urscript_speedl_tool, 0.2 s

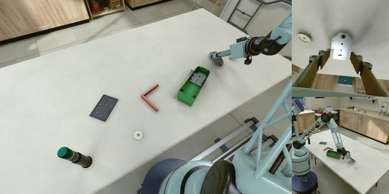R 484 613 743, -22 74 64, -94 0 -33, 80. Base. Head 2 57. Camera 664, 0 84 55, 100 0 0

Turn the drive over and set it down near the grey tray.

speedl(in_tool([0.002, 0.001, 0.001, 0.02, 0.00, 0.03]), a=5)
rq_move(197)
set_base([0.000, 0.000, 0.00])
set_head([0.00, 0.00])
